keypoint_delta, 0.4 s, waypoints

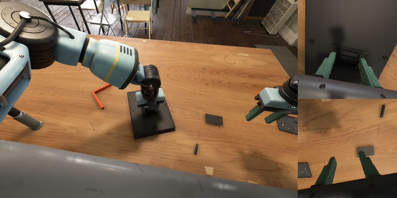R 367 378 194, 0 100 -1, -99 1 16, 51. L 5 516 310, 1 100 0, 98 -1 21, 52. Base. Head 9 54. Camera 560, 0 81 59, 100 0 0

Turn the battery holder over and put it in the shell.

R496502498498500498499500504 L500501500488499498508499502 B500500500
